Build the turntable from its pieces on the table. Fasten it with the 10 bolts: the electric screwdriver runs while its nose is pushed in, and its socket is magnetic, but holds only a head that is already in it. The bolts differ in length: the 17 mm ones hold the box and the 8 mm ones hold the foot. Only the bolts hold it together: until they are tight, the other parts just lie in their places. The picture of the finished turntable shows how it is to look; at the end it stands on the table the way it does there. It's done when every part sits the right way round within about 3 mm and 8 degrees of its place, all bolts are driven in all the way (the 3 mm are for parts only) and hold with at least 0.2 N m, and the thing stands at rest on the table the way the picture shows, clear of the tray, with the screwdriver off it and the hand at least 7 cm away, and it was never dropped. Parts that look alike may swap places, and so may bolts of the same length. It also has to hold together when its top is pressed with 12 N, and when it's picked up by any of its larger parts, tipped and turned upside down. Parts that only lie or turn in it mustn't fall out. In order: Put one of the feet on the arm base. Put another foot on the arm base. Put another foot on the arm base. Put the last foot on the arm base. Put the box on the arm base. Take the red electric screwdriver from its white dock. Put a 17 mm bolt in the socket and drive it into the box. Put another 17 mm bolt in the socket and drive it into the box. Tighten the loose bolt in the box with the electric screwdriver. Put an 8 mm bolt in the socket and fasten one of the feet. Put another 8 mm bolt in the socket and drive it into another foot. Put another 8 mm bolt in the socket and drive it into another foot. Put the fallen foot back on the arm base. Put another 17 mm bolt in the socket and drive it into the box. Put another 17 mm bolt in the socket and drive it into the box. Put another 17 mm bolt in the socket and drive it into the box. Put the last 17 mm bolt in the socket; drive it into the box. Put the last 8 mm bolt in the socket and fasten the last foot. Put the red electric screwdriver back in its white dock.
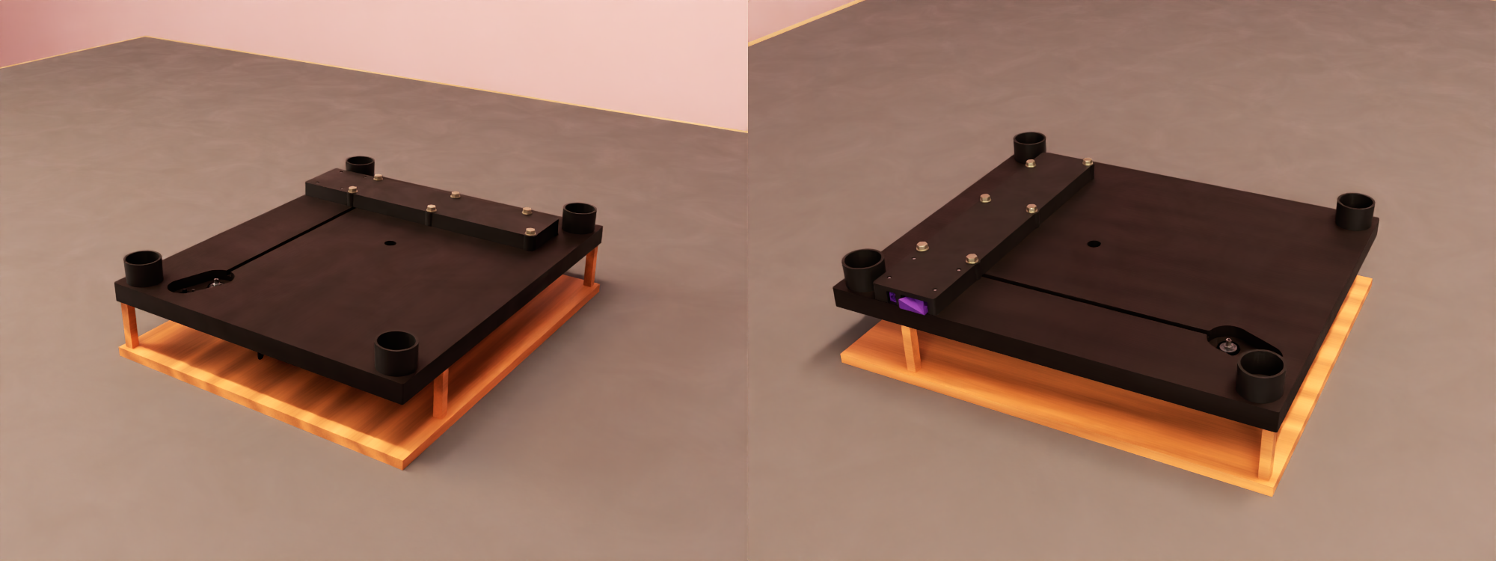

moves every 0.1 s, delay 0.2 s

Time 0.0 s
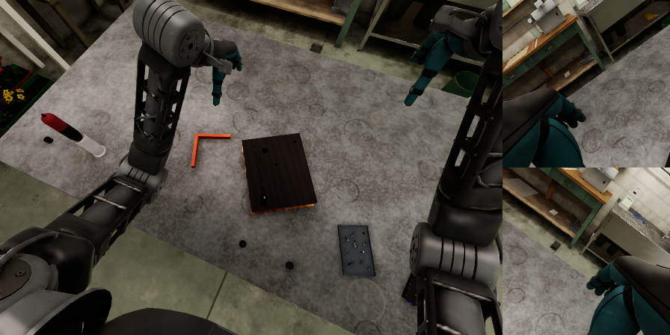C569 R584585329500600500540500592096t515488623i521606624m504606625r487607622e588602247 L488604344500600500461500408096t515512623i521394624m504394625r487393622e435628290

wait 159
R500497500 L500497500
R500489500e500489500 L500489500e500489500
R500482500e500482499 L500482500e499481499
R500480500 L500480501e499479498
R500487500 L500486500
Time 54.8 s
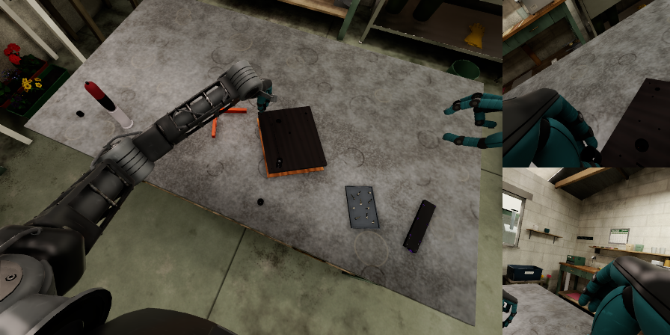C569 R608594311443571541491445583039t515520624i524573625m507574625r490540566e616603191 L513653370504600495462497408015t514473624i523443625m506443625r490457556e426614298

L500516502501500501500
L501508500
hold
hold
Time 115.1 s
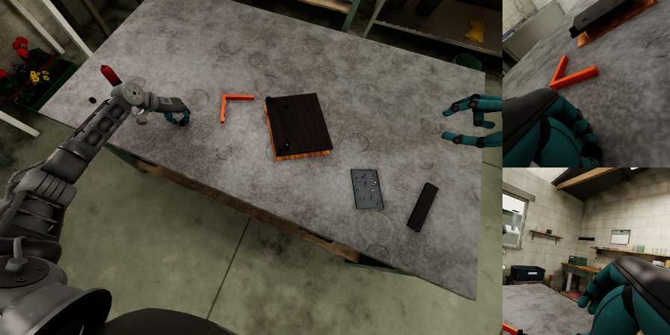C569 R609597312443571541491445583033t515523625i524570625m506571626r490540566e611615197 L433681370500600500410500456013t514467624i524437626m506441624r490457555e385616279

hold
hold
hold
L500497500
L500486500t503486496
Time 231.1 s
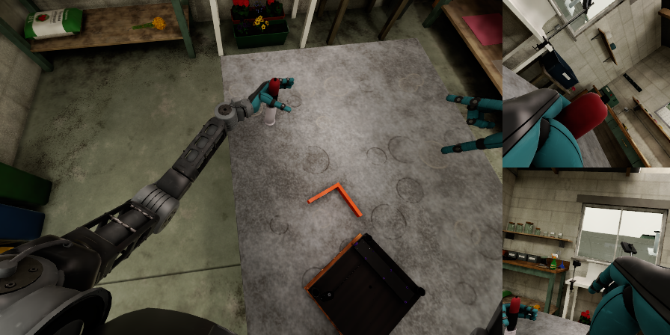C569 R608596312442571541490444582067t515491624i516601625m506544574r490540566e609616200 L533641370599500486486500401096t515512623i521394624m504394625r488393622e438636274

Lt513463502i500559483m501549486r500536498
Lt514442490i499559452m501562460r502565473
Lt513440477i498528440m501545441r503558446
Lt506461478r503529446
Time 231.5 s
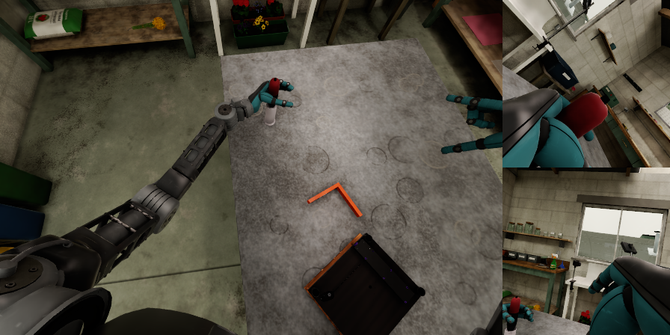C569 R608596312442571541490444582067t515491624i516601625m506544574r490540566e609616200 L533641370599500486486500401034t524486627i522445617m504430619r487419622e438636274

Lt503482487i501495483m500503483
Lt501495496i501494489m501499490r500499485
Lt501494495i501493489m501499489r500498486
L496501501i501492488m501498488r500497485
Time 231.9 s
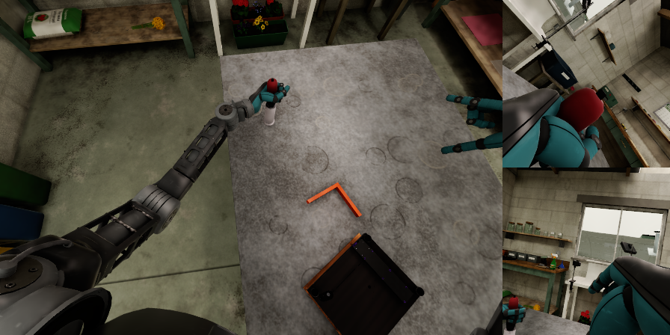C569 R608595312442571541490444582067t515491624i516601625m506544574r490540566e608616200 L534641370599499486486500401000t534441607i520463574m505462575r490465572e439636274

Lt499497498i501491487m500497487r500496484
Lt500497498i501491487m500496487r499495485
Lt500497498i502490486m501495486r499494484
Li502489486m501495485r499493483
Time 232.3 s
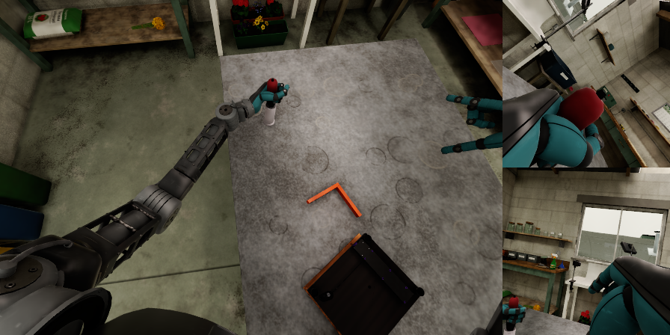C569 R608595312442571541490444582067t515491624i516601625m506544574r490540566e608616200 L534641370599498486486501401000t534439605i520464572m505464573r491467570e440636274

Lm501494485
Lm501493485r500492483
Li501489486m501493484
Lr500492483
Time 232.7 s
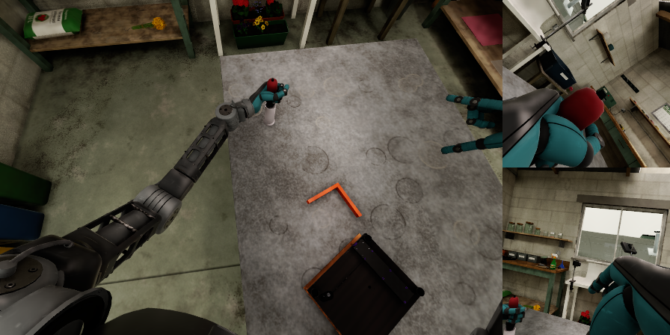C569 R608595312442571541490444582067t515491624i516601625m506544574r490540566e608616200 L534641370599498485485501401000t535439604i520465571m505464572r490467568e440635274

hold
Lm500493484r500492483
Lr500492483
Lr500492482
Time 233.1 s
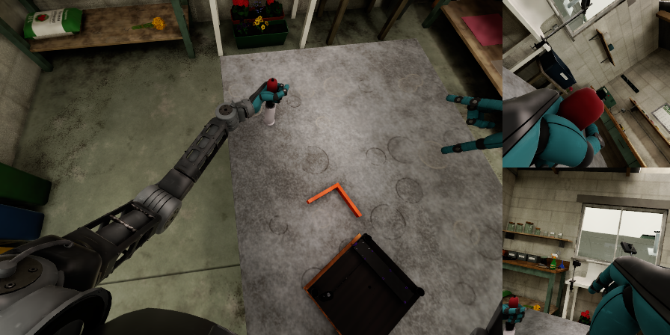C569 R608595312442571541490444582067t515491624i516601625m506544574r490540566e608616200 L534641370599498485485501401000t535439604i520465571m506465571r491468567e440635274

hold
Lr500492482
hold
hold
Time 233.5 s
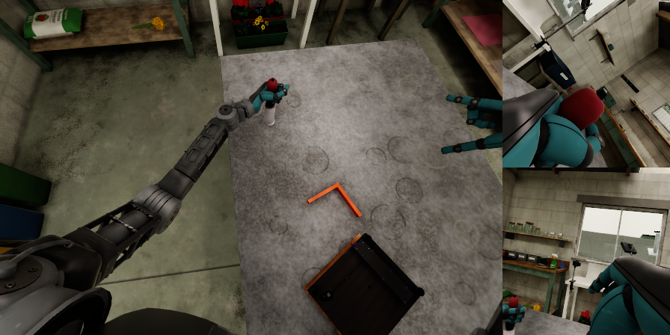C569 R608595312442571541490444582067t515491624i516601625m506544574r490540566e608616200 L534641370599498485485501401000t535439604i520465571m505465571r491468566e440635274

hold
hold
Lm501492484
Lr500492482
hold
hold
hold
hold
Lm501492485
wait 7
Li502488488
hold
hold
L495499501
L494492501
L493483502r501491482
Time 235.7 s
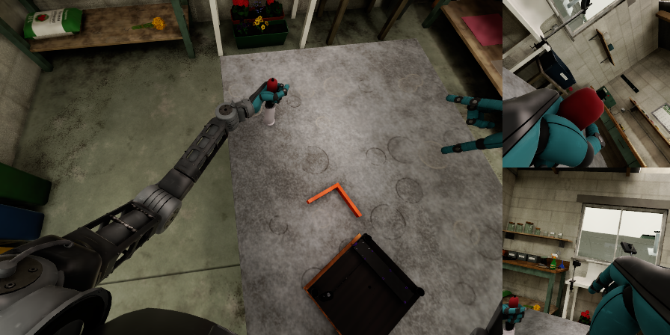C569 R608595312442571541490444582067t515491624i516601625m506544574r490540566e608616200 L534641370599498485485501401000t535439604i520465571m506466571r491469566e440635274

L494475503e479495509
L495466503
L495455503
L495449502i501488488
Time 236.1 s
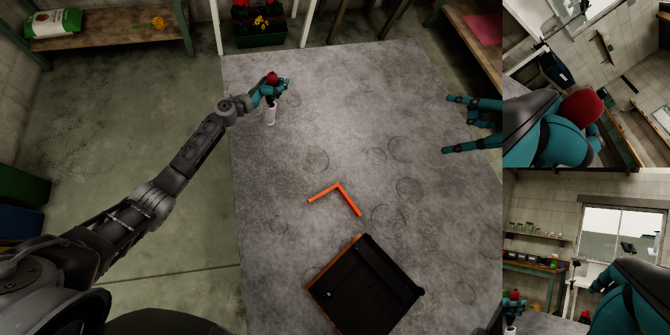C569 R608595312442571541490444583067t515491624i516601625m506544574r490540566e609616200 L533633370599498486486500401000t535439604i520465571m506466570r491469565e436635276

L496447501r500491483e469480525
L493451497501502502500r499491483
L484459490502506501500
L478470480503509499500
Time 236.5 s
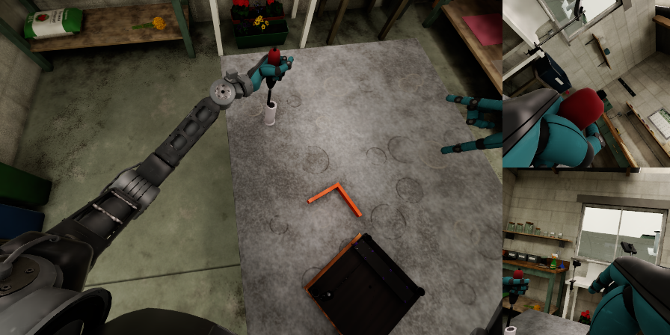C569 R608596312442571541490444582067t515491624i516601625m506544574r490540566e609616200 L532612370599498486486500401000t535439604i520465570m506466570r492470564e426630282

L472482471504513497500m500492486
L468490466505515496500
L465491465505515495500r499490485
L465490466504516494500
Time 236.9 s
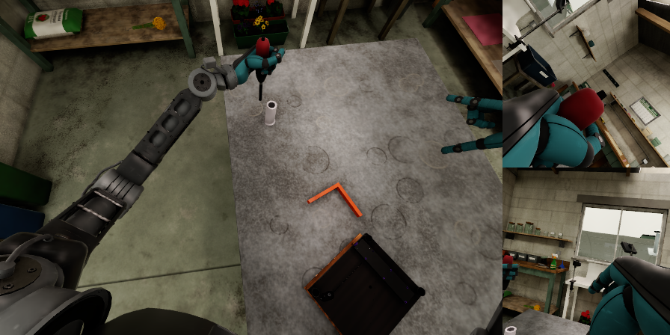C569 R608596312442571541490444582067t515491624i516601625m506544574r490540566e609616200 L522601360596496471472505404000t535439604i519465571m505466570r491470563e416628282

L465489468504516494500
L466489468504516494500r500490486e485502488
L467490467504516494500
L467491467503516494500
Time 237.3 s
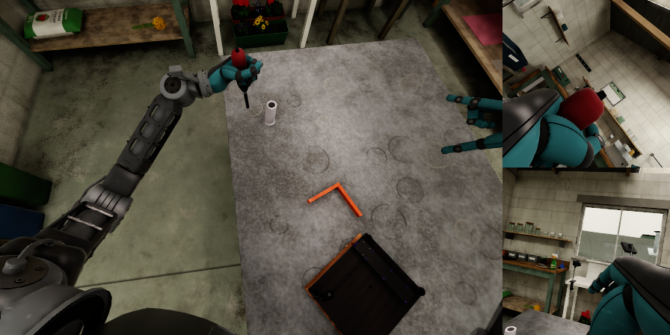C569 R608595312442571541490444582067t515491624i516601625m506544574r490540566e609616200 L507597345587490451453514413000t535439604i519465571m505466570r491470563e409632274

L468492466503516493500m501491487r499490487
L467492466503516493500
L465493467502516493500
L466494470502515494500
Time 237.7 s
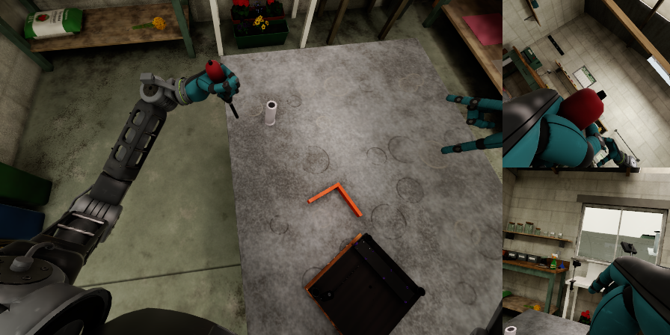C569 R608596312442571541490444582067t515491624i516601625m506544574r490540566e609616200 L492593329573485433436522426000t535439604i519465571m506466570r491470563e404633268

L473496476502512495500r499490488
L483496484501508496500
L493498493e496499499
L498499498501502499500m500491487r500489489
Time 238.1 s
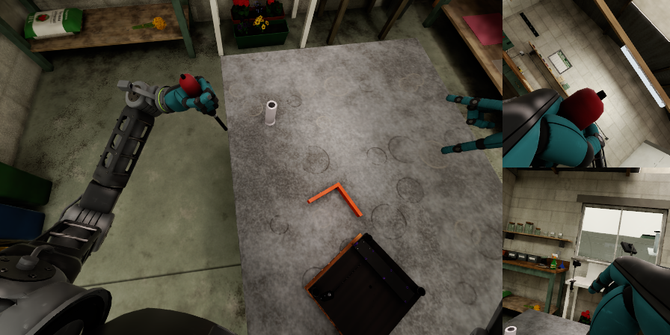C569 R608596312442571541490444582067t515491624i516601625m506544574r490540566e609616200 L479591317558482421426528439000t535439604i519465571m506466570r491470563e399634262

hold
hold
hold
hold
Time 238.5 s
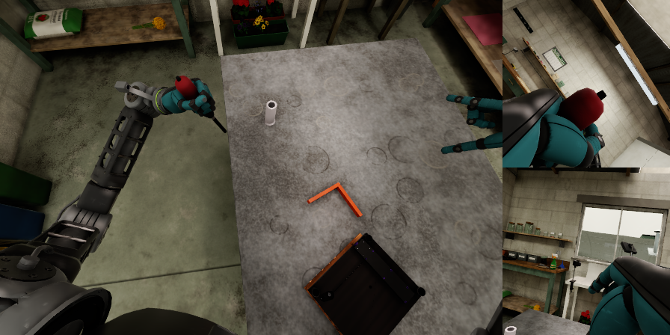C569 R608595312442571541490444582067t515491624i516601625m506544574r490540566e609616200 L478591316556481419424529441000t535439604i519465571m505466570r491469564e398634262

hold
Lr499490489
B500500496
B500500487
Lr499489490 B500500476
B500500464
Li502489487m501491487 B500500453
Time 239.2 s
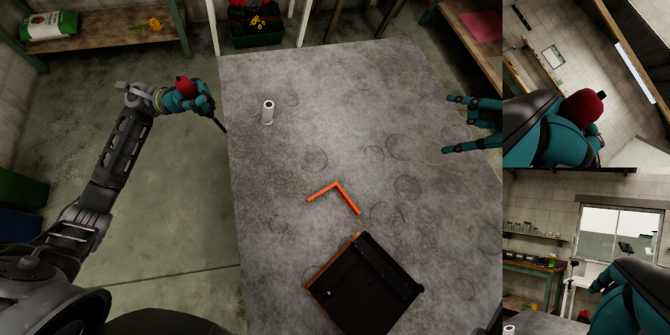C569 R609595311443571541491444583067t515491624i516601625m506544574r490540566e609616200 L479591316555481419424529442000t535439604i519465571m505466570r491469564e398634262

B500500444
B500500436
B500500430
B500500425
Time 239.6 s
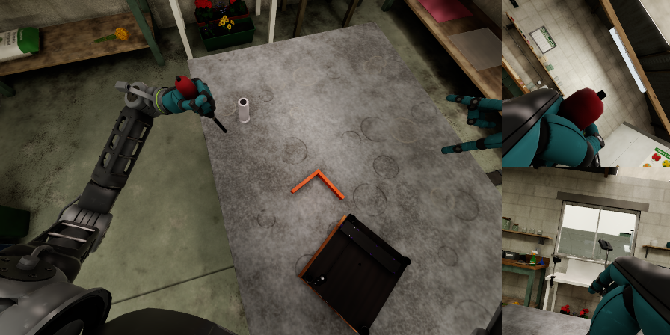C569 R610597306444571543493444583067t515491624i516601625m506544574r490540566e607617197 L480592314553481417423529444000t535439604i520465571m506465571r491469564e397635261

B500500422
Li502489486 B500500421
B500500421
B500500424
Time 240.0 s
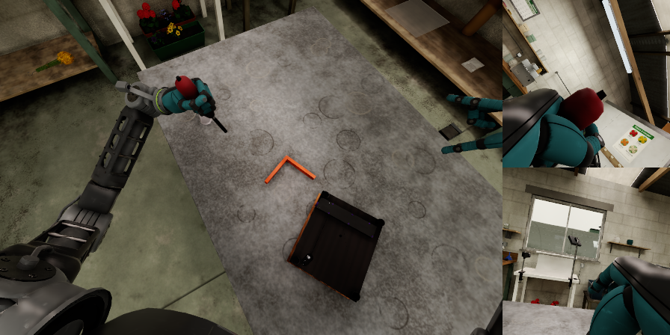C568 R606598310443571542492444583067t515491624i516601625m506544574r490540566e604618201 L476594317553481418423529443000t535439604i520464571m506465570r491469564e394636262

B500500429
Lm500491487 B500500435
B500500442
Lr499490490 B500500451
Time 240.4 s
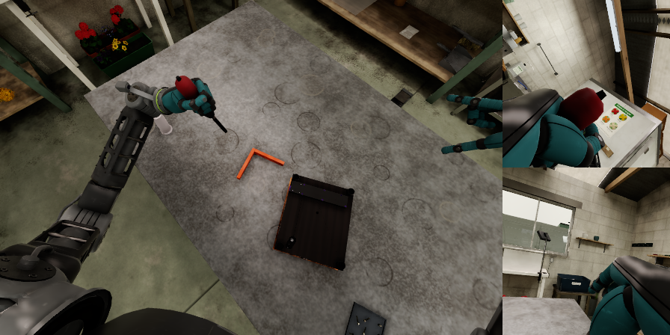C569 R610598312443571542492444583067t515491624i516601625m506544574r490540566e608618203 L480593318554481418423529443000t535439604i520465571m506465570r491469564e398636264

B500500461
B500500473
Li501489486 B500500484
hold
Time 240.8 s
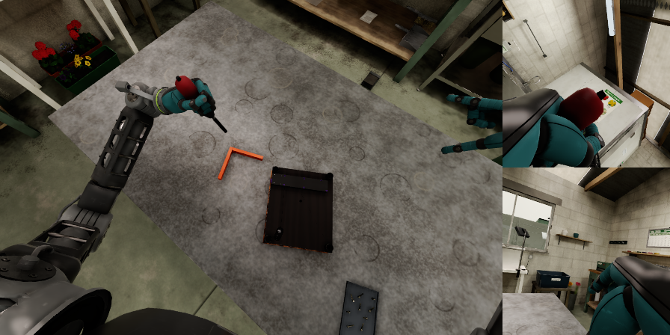C569 R608596310443571542492444583067t515491624i516601625m506544574r490540566e607616199 L478591316554481418423529443000t535439604i520465571m505465570r491469564e397634263

hold
Lr499489491
hold
hold
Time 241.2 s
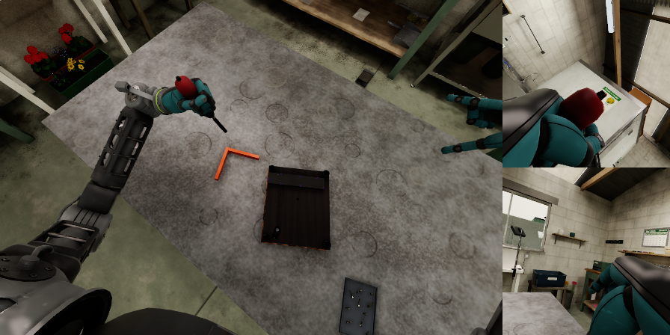C569 R607596311442571541491444583067t515491624i516601625m506544574r490540566e607616199 L477591316555481419424529442000t535439604i519465571m505465570r491469564e397634263

hold
hold
Li502489486
hold
hold
Lr499490490
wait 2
Rt500503500i500498500
R499506493499499499500t500506501i500495501m500500499r500500499
R498514485497497497500t500514503i500488503m500500497r500500497
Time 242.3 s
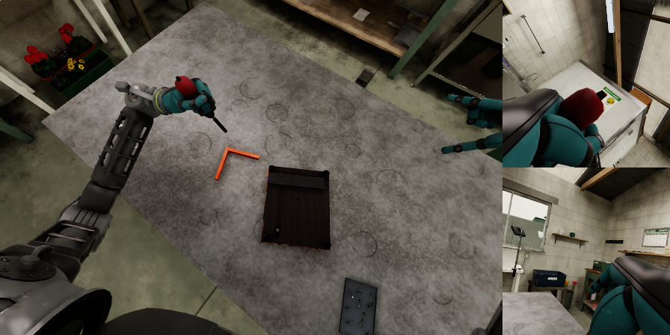C569 R607596311443571541491444583067t515491624i516601625m506544574r490540566e607616199 L477591316555481419424529442000t535439604i520465571m505465570r491468564e397634262

R496522476496495496500t500522503i500482502
R495527469495494495500t501527501i501477500m500500497r500500497
R495529466494493494500m500500497r500500497
R495530465494492494500t501513498i501489498m500500497r500500497
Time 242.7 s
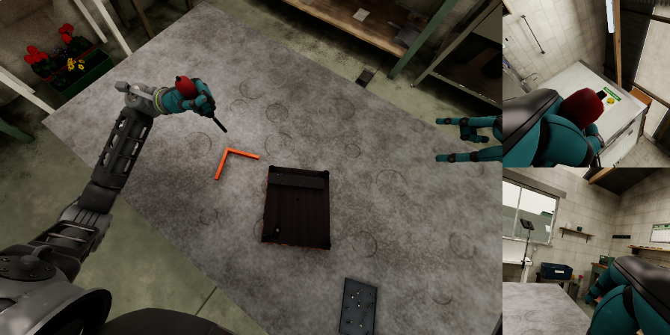C569 R606603303444575535484448584039t515510627i516582629m506544572r490540563e607617194 L477591316555481419424529442000t535439604i520465571m505465570r491468564e397634262

R495529465494493494500t500506498i500495498m500500497r500500497 Lm501492486
R494529464494493493500t500507497i500494497m500500497r500501497
R494529463495493493500t500506496i500494496m500500497r500501497
R494530462495492493500t500506497i500495497m500500497r500501497
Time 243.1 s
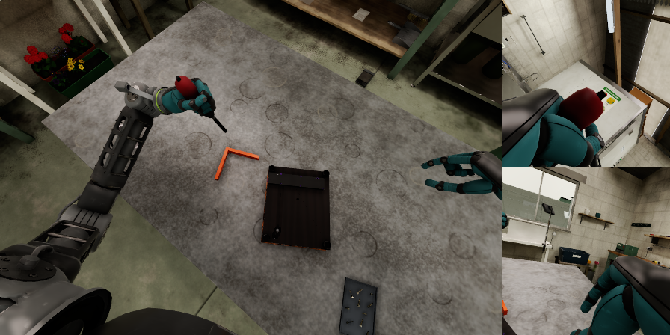C569 R604616287448582523471458586013t516527625i517566626m506544568r490540560e607618181 L477591316555481419424529442000t535439604i520465571m506466570r491468564e397634262

R494530462495492493500t500501498i500499499m500500497
R494530463495493493500t500500499m500500497r500501498
R495529463495493493500t500498500i500502500m500501498r500501499
R496529463495493493500t501500500i501500500r500501499
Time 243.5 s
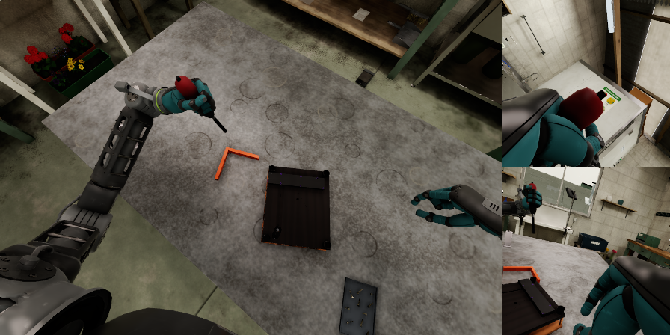C569 R602629271456589512458468585005t516533622i517561623m506544564r490542556e605618168 L477591316555481419424529442000t535439604i520465571m506466570r491469564e397634263

R497528464496493492500t500499500i500501500m500501499r500501499 Lm500492487
R496528464496492492500t500501500i500499500
R495528464496492492500t500499500i500501500
R495528463496493491500t500503499i500497499r500500501
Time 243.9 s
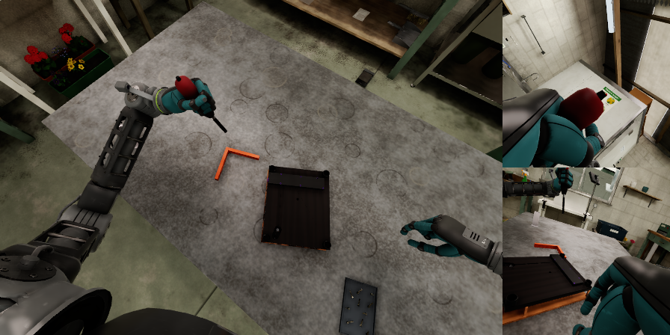C569 R600641254465594502446478582007t517532621i517562623m506545562r490543555e601618155 L477591316555481419424529442000t535439604i520465571m505466570r491469564e397634263

R494527463497493491500t500504499i500496499m500500501
R494527463497493492500
R494528464498493492500
R494530465498493492500
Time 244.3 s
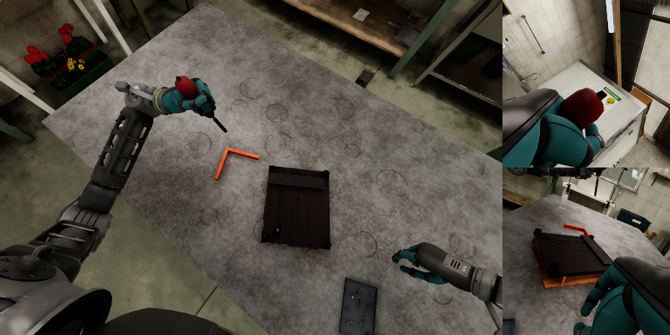C569 R598654238478597494436490576002t517535621i517559622m506545562r490543555e595616144 L477591316555481419424529442000t535439604i520465571m505466570r491469564e397634263

R495527470498494494500
R497521477498496495500
R499512487 Li502489485
R500504495500499499500
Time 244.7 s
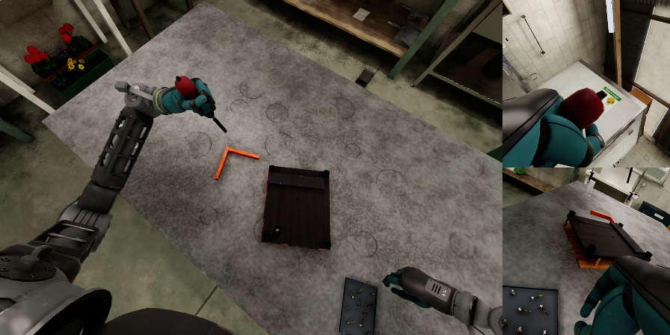C569 R596665223488599490429498570000t517536621i517558622m506545563r490543556e587615134 L477591316555481419424529442000t535439604i520465571m505466570r491469564e397634263

Rt500499500
hold
R500500501
hold
hold
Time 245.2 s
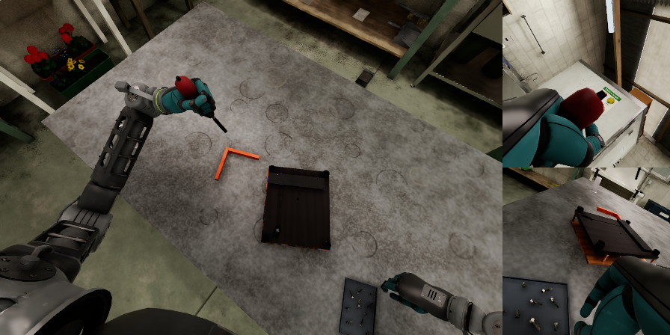C569 R596667221490599490428500569001t517536620i517558622m506545563r490543556e585614131 L477591316555481419424529442000t535439604i520465571m505466570r491469564e397634262

Rt500500501i500501500
Rt500494502i500507502m500500502r500499502
Rt499479504i498522504m500499507r500498506
Rt499468503i498532503m500499507r500498506
Rt499472502i498529501m500500506r500499506
Rt499481500m500500506r500499505
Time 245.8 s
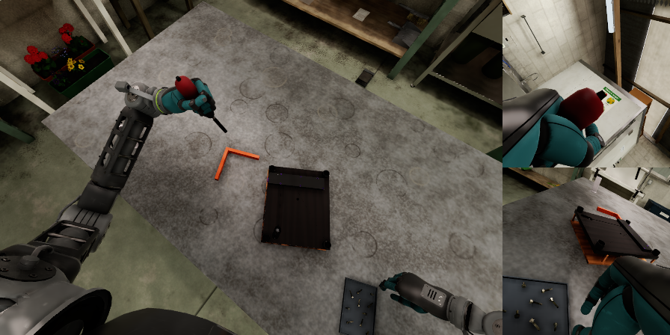C569 R596667221490599490428500569013t516528623i517568625m506545565r490542558e585614131 L477591316555481419424529442000t535439604i520465571m505466570r491469564e397634263

Rr500499504
hold
hold
Lm501491487
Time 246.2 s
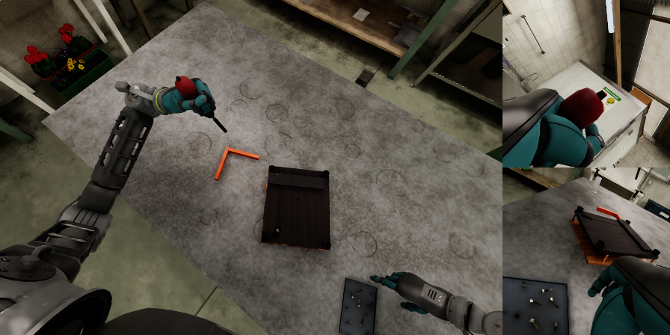C569 R596667221490599490428500569057t515498625i515596626m506544574r490540565e585614131 L477591316555481419424529442000t535439604i520465571m505466570r491469564e397634263

Rt500502500i500497500
Rt501508497i501489493
Rt500511492i500489491 Li501489486
Rt500511487i501487483
Rt501511485i501490488
Rt501512490i501490493
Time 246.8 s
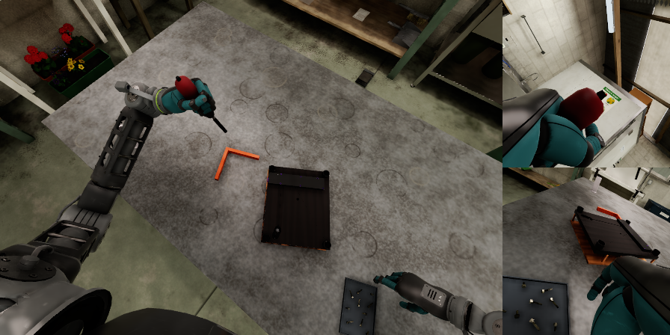C569 R596667221490599490428500569044t515506622i515585620m506544574r490540566e585614131 L477591316555481419424529442000t535439604i520465571m506466570r491469564e397634262

Rt501513494i501491498 Li502489486m500491487
Ri502488500
Rt501509499i501492500
Ri501495500
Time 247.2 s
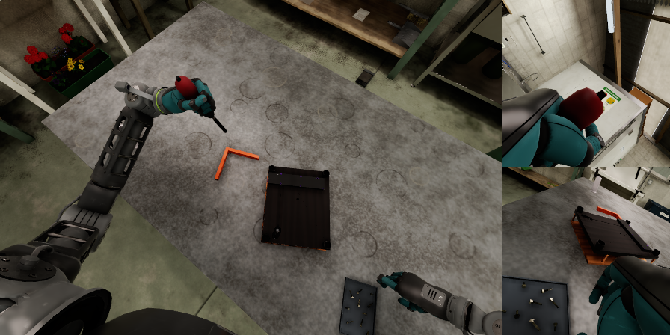C569 R596667221490599490428500569023t516521607i517572608m506544574r490540566e585614131 L477591316555481419424529442000t535439604i519465571m506466570r491469564e397634263

Rt501504500i500497500
Rt500497500i500498499
Rt500501498i501492497m500500498r500500498
Rt500508496i502488494m500500497r500500497
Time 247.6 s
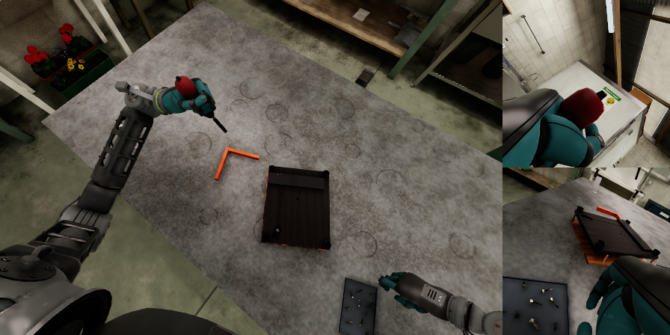C569 R596667221490599490428500569009t517530606i518563608m506544574r490540566e585614131 L477591316555481419424529442000t535439604i520465571m505466570r491469564e397634262

Rt501515494i503486492m500500497r500500497 Lr500490491
Rt500498502i499506503m500500502r500500502
Rt500496504m500500502
Rt500495503m500500502
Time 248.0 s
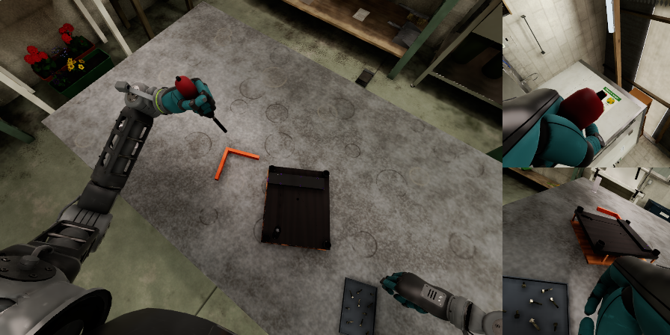C569 R596667221490599490428500569000t518536603i520551602m506544572r490540563e585614131 L477591316555481419424529442000t535439604i520465571m505466570r491469564e397634262

Rt500499501
hold
hold
hold
hold
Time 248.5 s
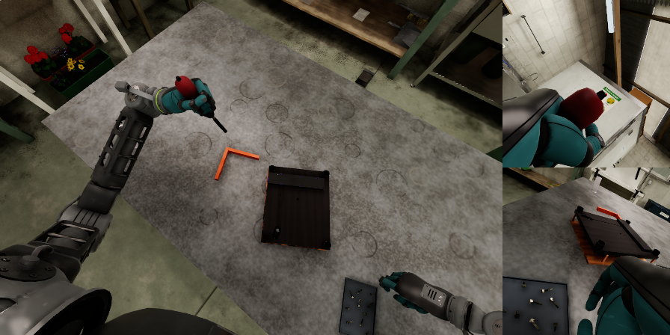C569 R596667221490599490428500569006t518532606i518562608m506544574r490540566e585614131 L477591316555481419424529442000t535439604i520465571m505466570r491469564e397634263

Lr499490490
hold
hold
hold
hold
hold
hold
Lr499490491
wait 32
R500499500
R499491500
R499480501
R499470501
R498462501
R498459501
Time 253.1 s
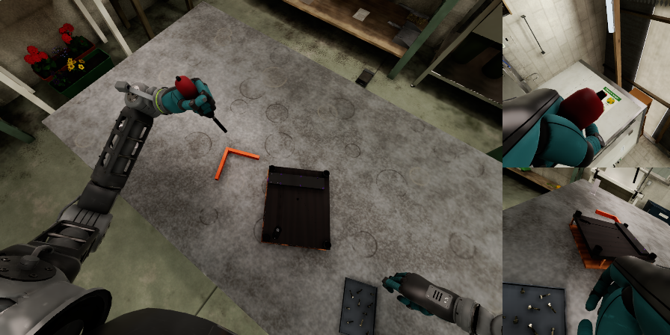C569 R596662221490599490428500569006t518532606i518562608m506544574r490540566e585613131 L477591316555481419424529442000t535439604i520465571m505466570r491469564e397634263

R499460501
R499466500
R499474500 Lm501491488
R500486500
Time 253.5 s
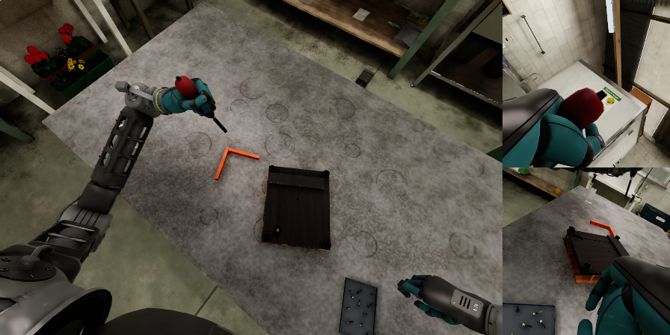C569 R595645222490599490428500569006t518532606i518562608m506544574r490540566e587611131 L477591316555481419424529442000t535439604i520465571m505466570r491469564e397634263

hold
R500500500
hold
hold
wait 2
